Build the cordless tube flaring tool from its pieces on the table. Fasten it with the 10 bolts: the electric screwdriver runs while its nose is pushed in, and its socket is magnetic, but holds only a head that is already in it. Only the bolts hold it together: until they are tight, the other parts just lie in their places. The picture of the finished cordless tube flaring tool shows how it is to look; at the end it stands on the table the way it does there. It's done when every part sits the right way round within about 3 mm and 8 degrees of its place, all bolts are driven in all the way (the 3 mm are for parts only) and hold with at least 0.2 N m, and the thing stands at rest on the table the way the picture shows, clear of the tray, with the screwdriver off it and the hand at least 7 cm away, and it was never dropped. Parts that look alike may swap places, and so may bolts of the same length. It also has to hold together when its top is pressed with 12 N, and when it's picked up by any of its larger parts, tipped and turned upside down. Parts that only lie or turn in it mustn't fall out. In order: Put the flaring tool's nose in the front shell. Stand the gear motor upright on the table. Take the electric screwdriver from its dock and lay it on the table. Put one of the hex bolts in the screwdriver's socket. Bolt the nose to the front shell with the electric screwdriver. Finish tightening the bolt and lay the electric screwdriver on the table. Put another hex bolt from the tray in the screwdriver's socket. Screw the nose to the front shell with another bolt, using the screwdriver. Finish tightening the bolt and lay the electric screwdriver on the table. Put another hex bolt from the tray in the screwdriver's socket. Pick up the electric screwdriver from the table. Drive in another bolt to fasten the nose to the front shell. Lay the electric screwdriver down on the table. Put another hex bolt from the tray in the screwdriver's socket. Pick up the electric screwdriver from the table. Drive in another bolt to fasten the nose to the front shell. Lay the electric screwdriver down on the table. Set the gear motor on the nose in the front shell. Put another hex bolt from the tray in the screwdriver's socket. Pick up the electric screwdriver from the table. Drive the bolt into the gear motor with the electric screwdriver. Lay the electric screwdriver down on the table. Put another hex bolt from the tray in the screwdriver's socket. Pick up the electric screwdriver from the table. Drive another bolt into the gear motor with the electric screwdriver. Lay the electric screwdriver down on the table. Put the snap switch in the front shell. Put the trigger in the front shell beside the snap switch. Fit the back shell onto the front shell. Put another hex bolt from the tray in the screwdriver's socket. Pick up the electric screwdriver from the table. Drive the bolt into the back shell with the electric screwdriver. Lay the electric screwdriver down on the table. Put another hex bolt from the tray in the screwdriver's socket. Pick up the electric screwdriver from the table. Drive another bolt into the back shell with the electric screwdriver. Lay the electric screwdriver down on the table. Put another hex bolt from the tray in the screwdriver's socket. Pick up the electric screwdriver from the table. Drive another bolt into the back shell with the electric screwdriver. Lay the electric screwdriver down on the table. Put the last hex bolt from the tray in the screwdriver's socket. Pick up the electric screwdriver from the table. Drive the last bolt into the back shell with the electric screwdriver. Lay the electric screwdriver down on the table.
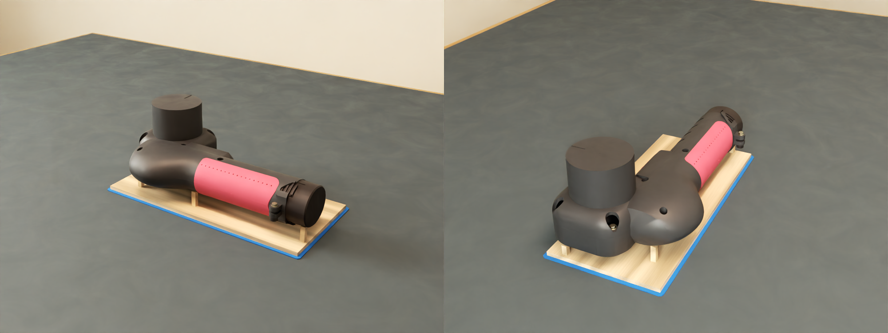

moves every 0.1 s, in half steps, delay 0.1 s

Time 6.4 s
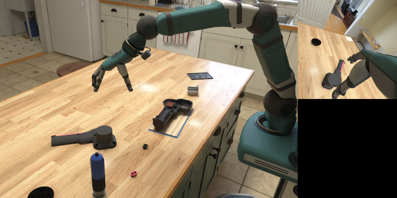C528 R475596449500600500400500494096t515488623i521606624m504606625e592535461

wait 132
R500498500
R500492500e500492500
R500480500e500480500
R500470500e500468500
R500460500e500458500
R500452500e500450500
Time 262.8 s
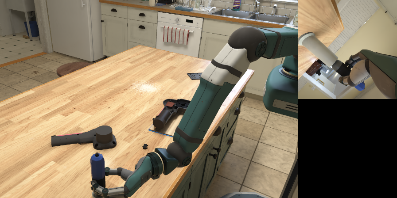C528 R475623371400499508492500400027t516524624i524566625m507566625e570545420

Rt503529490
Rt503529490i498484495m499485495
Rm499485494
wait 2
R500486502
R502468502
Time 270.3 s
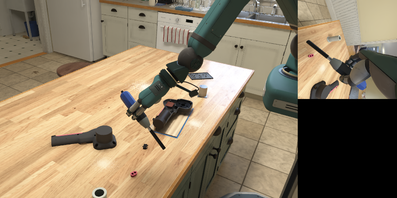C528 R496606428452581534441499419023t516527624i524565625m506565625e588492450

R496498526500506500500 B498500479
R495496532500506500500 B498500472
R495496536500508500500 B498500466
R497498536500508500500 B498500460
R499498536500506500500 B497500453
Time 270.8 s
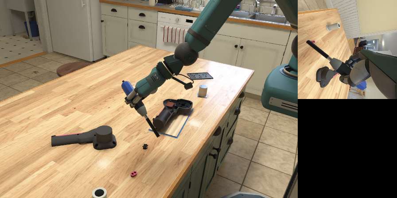C528 R494606449457581540431499428023t516527624i524565625m506565625e588492457

R501496536500506500500 B497500446
R501496536500506500500 B496500441
R503496534500506500500 B496500436
R505498529500506500500 B496500432
R506498527500506500500 B496500427
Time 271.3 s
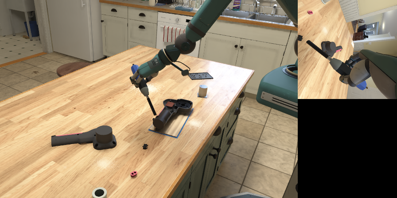C528 R499606489469581550414499449023t516527624i524565625m506565625e591491472

R506498527 B495500423
R508496523500504500500 B495500419
R510496519500504500500 B495500417
R509498517 B495500415
R509498513500502500500 B495500413
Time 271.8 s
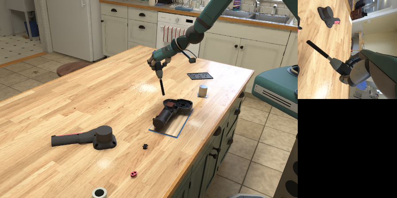C528 R522606540489581558402499482023t516527624i524565625m506565625e603491493

R507496511500502500500 B495501411
R507496509500502500500 B494501410
R506498505t502527491 B494500410
B494500411
Ri497483494 B495500413
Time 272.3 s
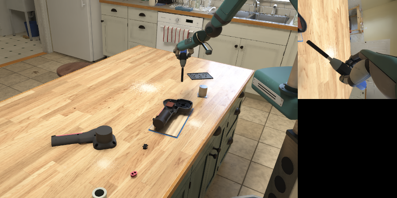C528 R554606574506581559401499512023t516527624i524565625m506565625e616491504

R498498498 B495500414
R496498496 B495500416
R493498493500498500500 B495500419
R491496491 B495500422
R487496493500496500500 B495500427
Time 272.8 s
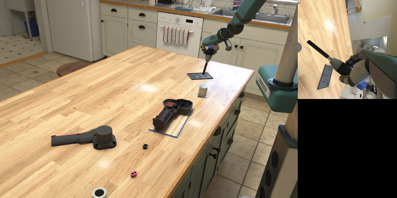C528 R594606597523581554408499540023t516527624i524565625m506565625e633491512

R483498492 B495500430
R479498490500496500500 B496500436
R477498492500496500500 B497500441
R475496492500494500500 B497500447
R471498491500494500500 B497500453
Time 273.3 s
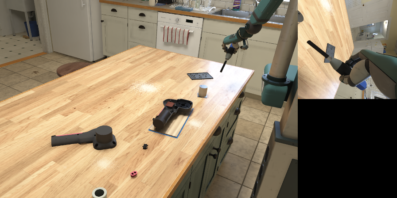C528 R625606605533581549418499558022t516527624i524565625m506565624e647491514

R469496491500494500500 B497500459
R468498493500494500500 B498500466
R466498493500494502500 B498500473
R464498493500494502500 B498500480
R463496493500492500500 B499500487
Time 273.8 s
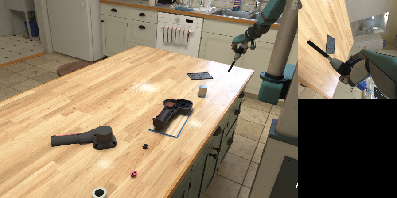C528 R636606606537581546423499564022t516527624i524564625m506565624e653492513

R463496493500492500500 B500500493
R464498493500494500500 B504500498
R468500493500494502500 B511500501
R478498494 B522500502
R488500499m499487495 B533500502
